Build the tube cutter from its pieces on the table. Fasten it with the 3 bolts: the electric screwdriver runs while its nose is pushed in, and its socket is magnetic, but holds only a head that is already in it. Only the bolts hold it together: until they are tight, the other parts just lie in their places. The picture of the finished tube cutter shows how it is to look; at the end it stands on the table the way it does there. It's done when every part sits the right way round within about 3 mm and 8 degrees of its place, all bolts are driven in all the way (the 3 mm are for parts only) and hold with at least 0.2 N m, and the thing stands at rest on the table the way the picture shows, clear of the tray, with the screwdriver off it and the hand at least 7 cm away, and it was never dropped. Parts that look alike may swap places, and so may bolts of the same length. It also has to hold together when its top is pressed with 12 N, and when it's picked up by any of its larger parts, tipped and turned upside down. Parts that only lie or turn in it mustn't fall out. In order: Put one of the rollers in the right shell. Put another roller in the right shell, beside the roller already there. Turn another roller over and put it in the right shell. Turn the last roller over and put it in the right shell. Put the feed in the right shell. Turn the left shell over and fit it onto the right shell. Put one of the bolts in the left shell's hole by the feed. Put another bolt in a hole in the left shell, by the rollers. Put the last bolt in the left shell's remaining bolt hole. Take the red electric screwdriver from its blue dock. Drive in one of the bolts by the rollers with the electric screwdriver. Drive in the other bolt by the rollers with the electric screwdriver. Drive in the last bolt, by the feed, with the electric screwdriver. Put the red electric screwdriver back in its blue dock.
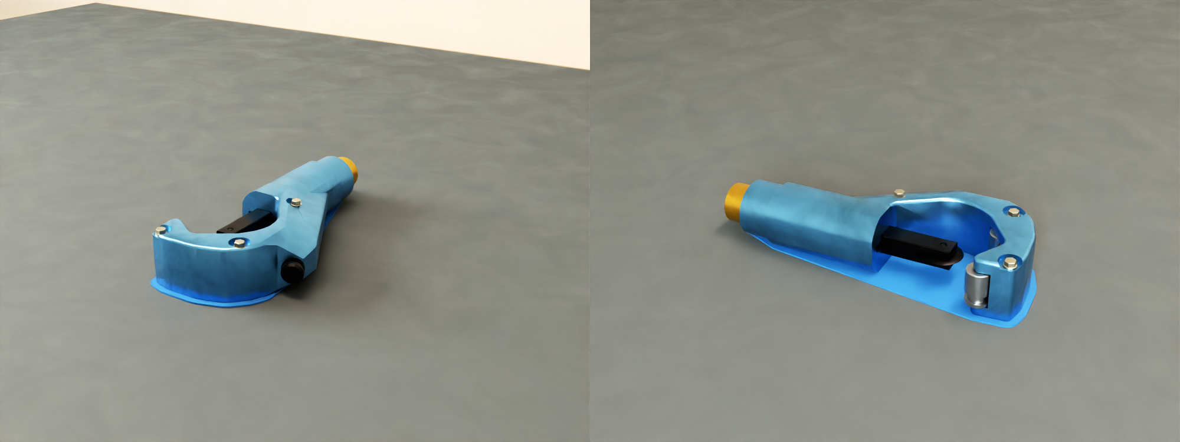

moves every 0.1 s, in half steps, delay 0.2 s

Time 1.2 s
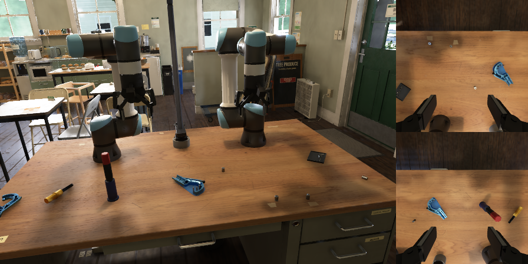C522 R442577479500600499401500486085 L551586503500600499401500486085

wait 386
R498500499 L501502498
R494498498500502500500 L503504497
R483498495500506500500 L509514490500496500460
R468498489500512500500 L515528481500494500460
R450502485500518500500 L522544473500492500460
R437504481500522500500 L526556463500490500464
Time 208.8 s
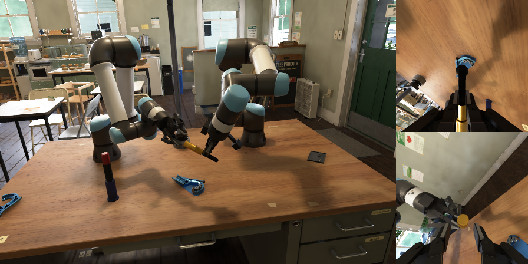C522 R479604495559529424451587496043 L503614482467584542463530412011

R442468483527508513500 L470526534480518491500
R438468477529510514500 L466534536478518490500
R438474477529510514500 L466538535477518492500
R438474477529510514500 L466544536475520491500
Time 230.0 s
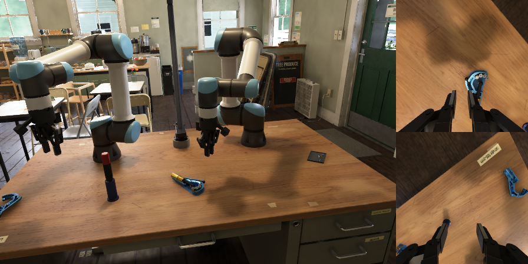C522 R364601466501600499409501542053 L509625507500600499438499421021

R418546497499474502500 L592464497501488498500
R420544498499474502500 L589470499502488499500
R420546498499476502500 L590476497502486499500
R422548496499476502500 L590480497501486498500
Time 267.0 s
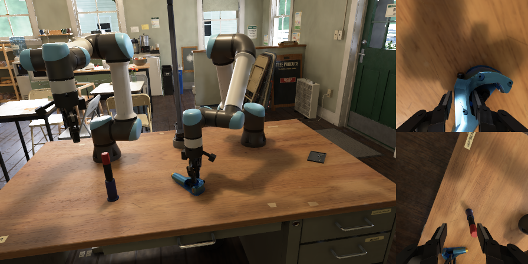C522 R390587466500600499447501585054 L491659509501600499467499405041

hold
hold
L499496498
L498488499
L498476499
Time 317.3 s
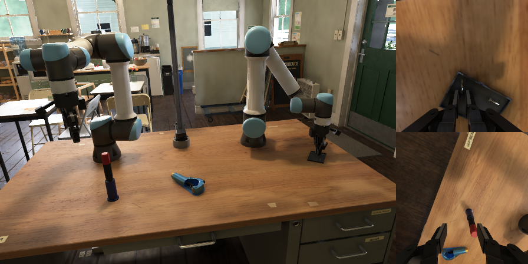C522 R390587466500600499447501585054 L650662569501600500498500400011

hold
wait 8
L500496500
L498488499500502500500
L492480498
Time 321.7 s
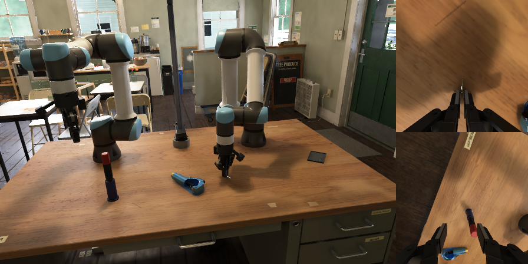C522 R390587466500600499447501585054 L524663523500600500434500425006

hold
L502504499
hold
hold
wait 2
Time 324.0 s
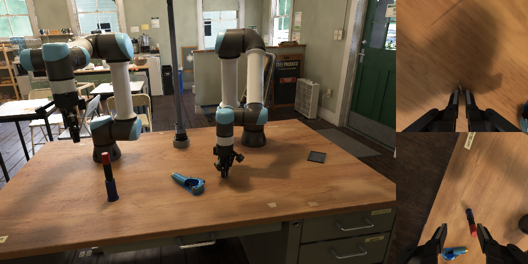C522 R390587466500600499447501585054 L524663522500600499433499426011

L500486500501508498500
L500486500499516498500
L501490498499522496500
L500496500502530494500
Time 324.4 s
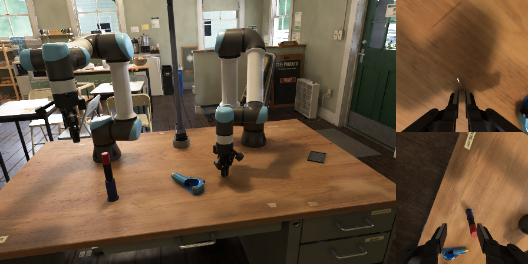C522 R390587466500600499447501585054 L524661522500600499430500429011

L500498500502534494500
L500498500500536494500
L499500502500536494500
L499500502500536492500
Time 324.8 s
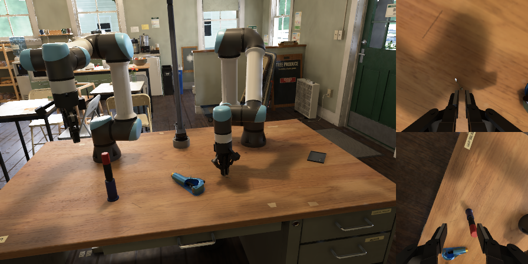C522 R390587466500600499447501585054 L524660522504600499415503447011

L500500500500536492500
L498500499500536492500
L500500500502536492500
L499500502502536492500
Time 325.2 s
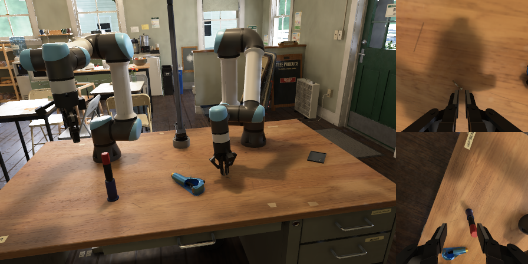C522 R390587466500600499447501585054 L524660522510599497404508472011

L499498502502536492500
L500498500503536490500
L500500500503536490500
L500500500503534490500
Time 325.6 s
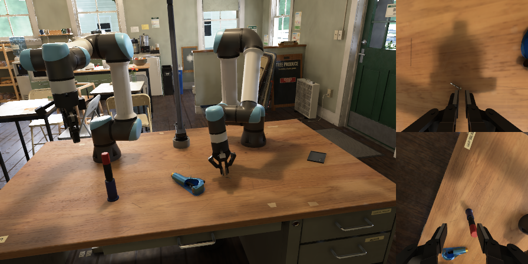C522 R390587466500600499447501585054 L524660523515599495401515500011

L500500500504534491500
L498500499504536491500
L500500500505536489500
L499498502505536489500
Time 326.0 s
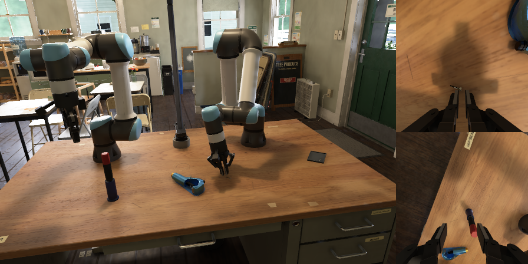C522 R390587466500600499447501585054 L524660523520598493406522527011

L499498502505536489500
L500498500503534488500
L500500500505534489500
L500500500505534489500
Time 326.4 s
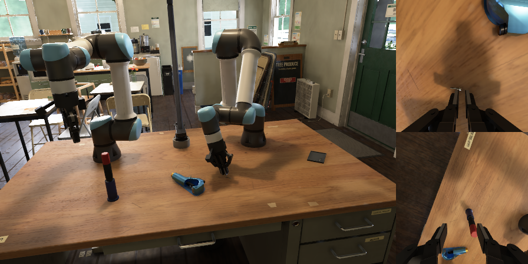C522 R390587466500600499447501585054 L524660523526596490419528552011

L500500500505534487500
L499500502505534487500
L500498500505532487500
L500498500507532487500
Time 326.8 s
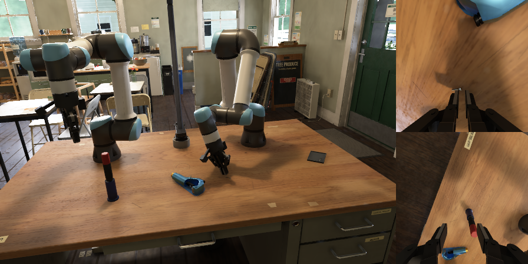C522 R390587466500600499447501585054 L524659523532594486439532572011

L498498499508532486500
L498500501506532485500
L499500502506532485500
L501500502507532483500
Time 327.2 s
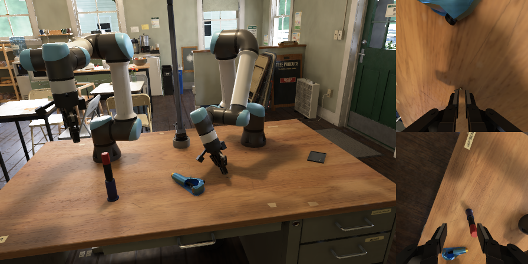C522 R390587466500600499447501585054 L523659523538591482462533587011

L500498500507530483500
L498498499508530484500
L498498499508530484500
L499500502507532481500
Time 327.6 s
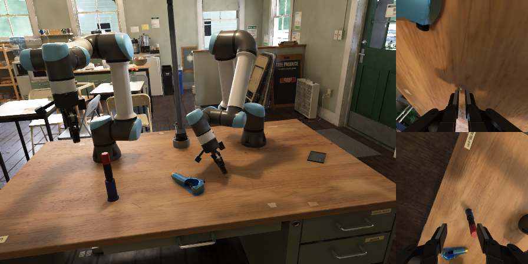C522 R390587466500600499447501585054 L523659523544587477488531594011

L499500502507530481500
L498500501507530481500
L500498500505528481500
L500498500504528478500
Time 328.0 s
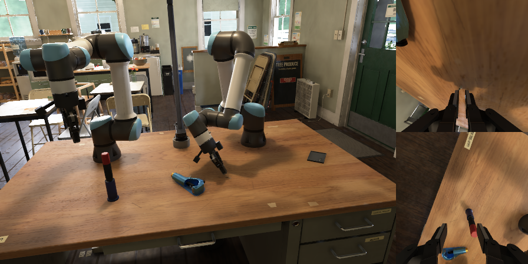C522 R390587466500600499447501585054 L523659523550582471515524596011

L498498499504528476500
L499498502504528476500
L499498502502528476500
L498498499501526473500
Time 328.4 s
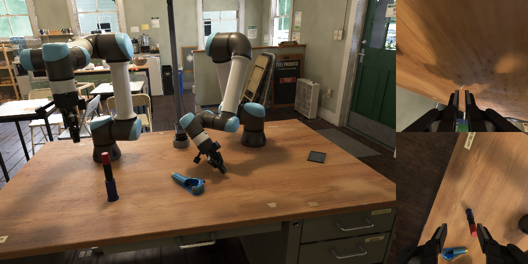C522 R390587466500600499447501585054 L523658524556574463539516591011

L498498499499524473500
L498498501496522474500
L498498501492520475500
L498498501491516479500
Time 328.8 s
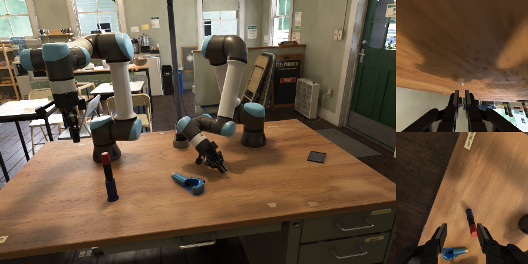C522 R390587466500600499447501585054 L522658524561563452558506581011

L499500502494510484500
L500500500496506491500
hold
L500500500498500499500
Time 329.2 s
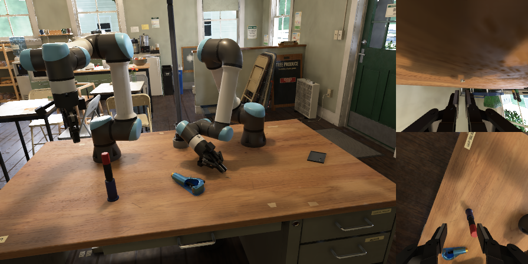C522 R390587466500600499447501585054 L522657524564552443566500575011

hold
hold
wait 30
L501502498500496500500
L501504496500490500500
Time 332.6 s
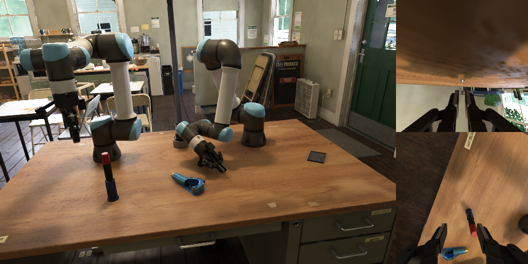C522 R390587466500600499447501585054 L522657524564551442567501574011

L503508495500480500500
L504512493500472500500
L504514491500470500500
L506514491500472500500
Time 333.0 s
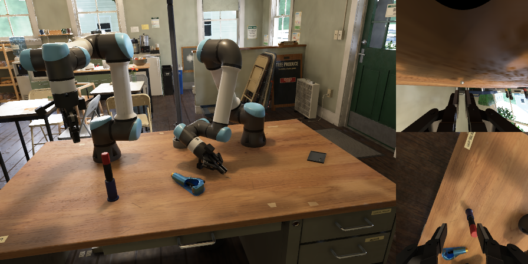C522 R390587466500600499447501585054 L523659523570550449558501581011

L508512494500478500500
L507512496501486502500
L505508497
L502506499500500500500
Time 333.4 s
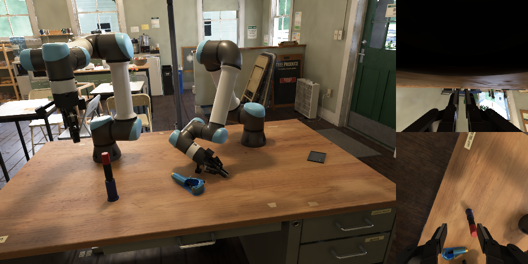C522 R390587466500600499447501585054 L524662521578550463542501591011

hold
L500504500500500500489
hold
hold
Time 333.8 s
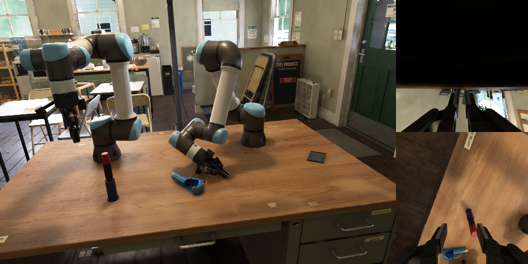C522 R390587466500600499447501585054 L525662521579550464541501591011

L501504498
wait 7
L501502498
L501500498
L501490498501502502500
L499480498
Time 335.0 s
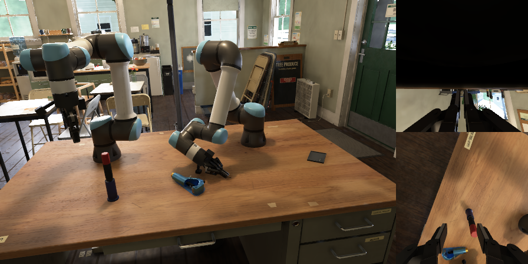C522 R390587466500600499447501585054 L525662521579550465541501591005

L492472492504502507500
L487470486511504513500
L485470479516506519500
L480474474519508522500
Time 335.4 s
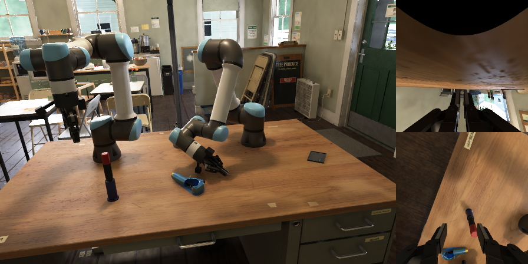C522 R390587466500600499447501585054 L524659520577553464542501591005

L476480473522510525500
L476482473522510526500
L474484473522510526500
L474486473522510526500
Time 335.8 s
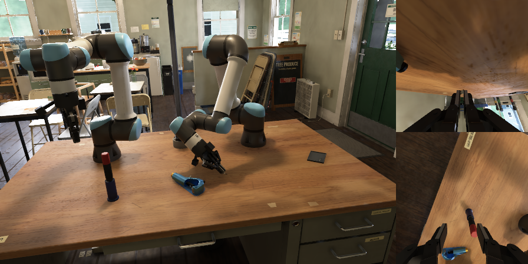C522 R390587466500600499447501585054 L520653515565569469548495588005

L474486473522510526500
L476488475522510526500
L476488475522510526500
L474490473524510527500
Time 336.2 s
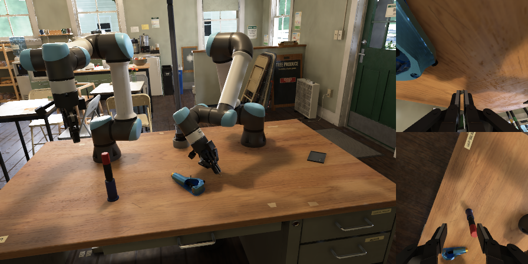C522 R390587466500600499447501585054 L514650509548585477556491582005

L474492473524510527500
L476492475522510526500
L476492475522510526500
L476494473522510526500
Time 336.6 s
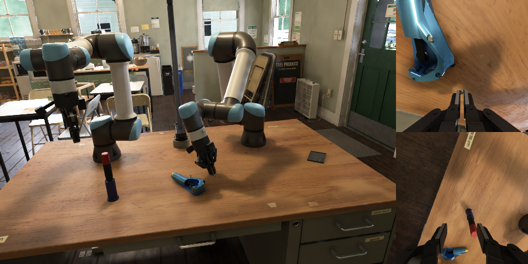C522 R390587466500600499447501585054 L508647503529595489564489576005

L476496473522508526500
L476496473522508526500
L476496473522510526500
L478498475522510526500
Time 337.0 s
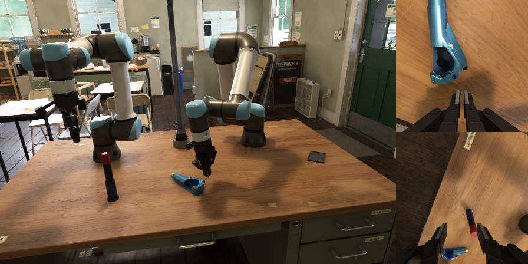C522 R390587466500600499447501585054 L503646497510599503572491569005

L478502475524510527500
L476502475524510527500
L479506478522508525500
L482514481518506519500
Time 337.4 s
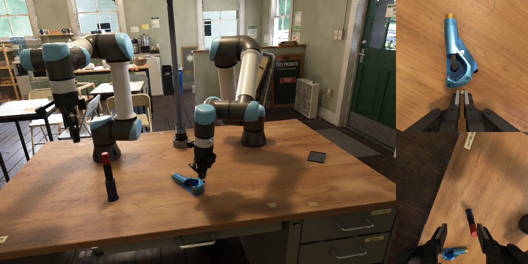C522 R390587466500600499447501585054 L498645491491598520579495561005

L488520484513506514500
L490522491508504508500
L495518495505500505500
L499512498
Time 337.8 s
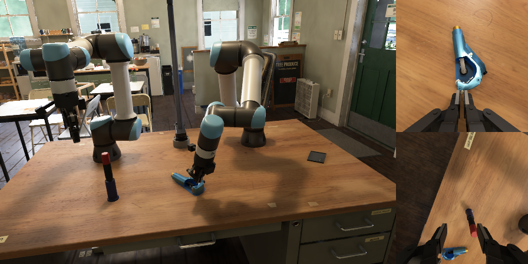C522 R390587466500600499447501585054 L494648487478592533583499556005

L500506500
hold
hold
hold
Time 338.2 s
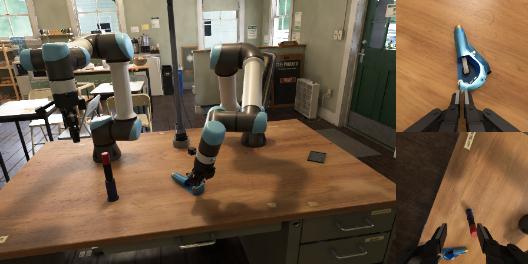C522 R390587466500600499447501585054 L493650486476590535583500556005

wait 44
L502500501498502501500
L501500502495502505500
L499500502487502509500
L499500502482502512500
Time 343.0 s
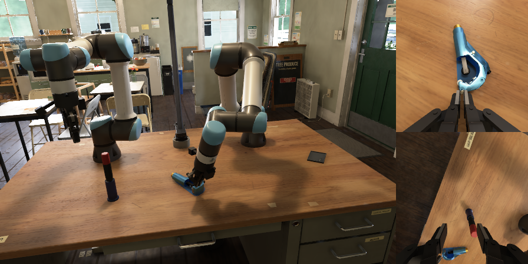C522 R390587466500600499447501585054 L493651486476591534583501555005

L499500502485500510500
L499502502492500506500
L500502500497500503500
L500504500
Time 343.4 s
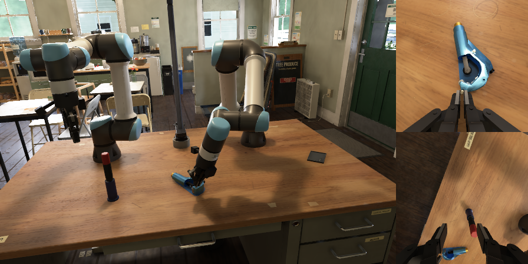C522 R390587466500600499447501585054 L493651487469592525583513554005

L500504500
L500506500
L499508502
L500500500
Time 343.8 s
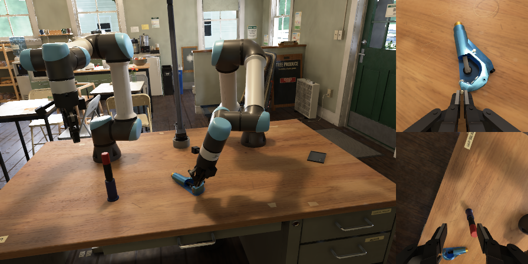C522 R390587466500600499447501585054 L493651487468592525583514554005

hold
hold
hold
hold
hold
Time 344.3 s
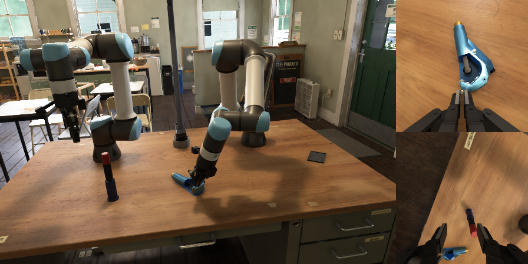C522 R390587466500600499447501585054 L493651487468592525583514554005

hold
L499502502
hold
L499504502
hold
L499504502
hold
L501502502
hold
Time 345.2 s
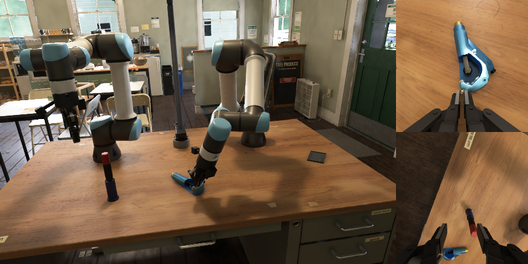C522 R390587466500600499447501585054 L493651487468592524583514554005

L502502501
L502504501
L502504499
hold
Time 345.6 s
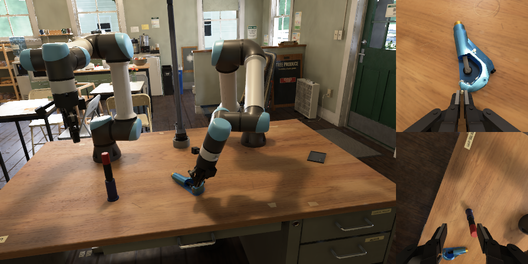C522 R390587466500600499447501585054 L493652487468592524583515554005

L501502498
L501502498
L500502500
L500502500
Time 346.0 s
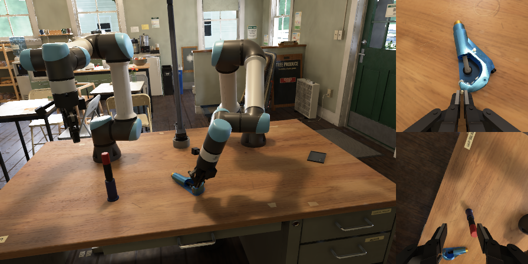C522 R390587466500600499447501585054 L493652487468591525583514554005

L500504500
L501504502
hold
L502502501
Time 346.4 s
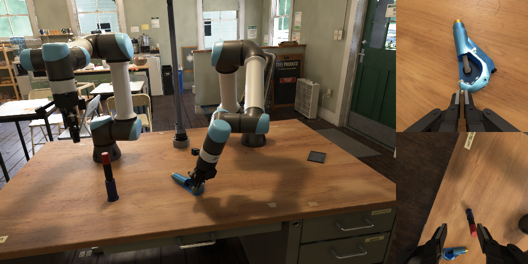C522 R390587466500600499447501585054 L493653487468592525583514554005

L500504500
L500506500
hold
L502504501
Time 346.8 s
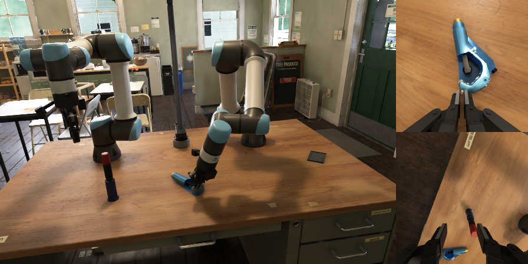C522 R390587466500600499447501585054 L493654487468592525583514554005

hold
L500504500
L500504500
hold
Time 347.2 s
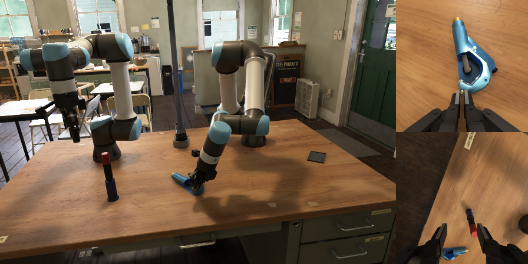C522 R390587466500600499447501585054 L493654487468592525583514554005

L502504501
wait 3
L500504500498500499514
L500504500498500499506
hold
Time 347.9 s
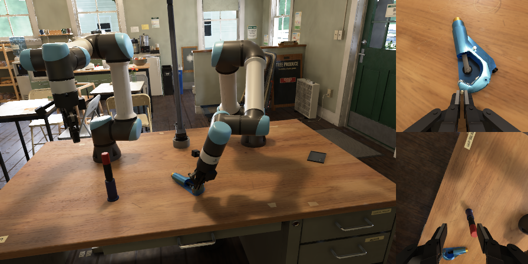C522 R390587466500600499447501585054 L493655487468592525583514554005

hold
hold
hold
L499502502
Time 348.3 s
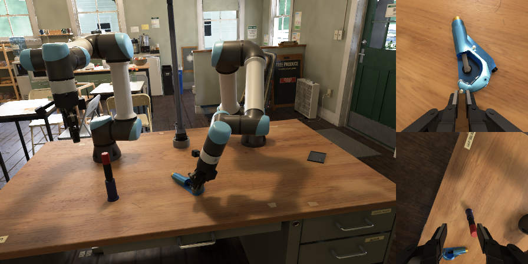C522 R390587466500600499447501585054 L493655487469592524583514554012

L500492500
L500480500
L502468501
L502462501
